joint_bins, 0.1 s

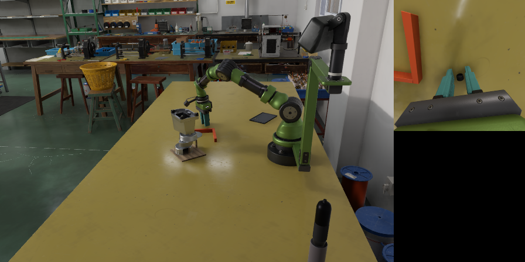R joints 12 59 -44 76 15 73 67, 398 -329 18, -9 -6 -99, 56 -83 0, 28. Camera 173 1244 648, 16 -91 -39, -99 -16 -4

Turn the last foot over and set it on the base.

128 129 128 128 128 128 128 76
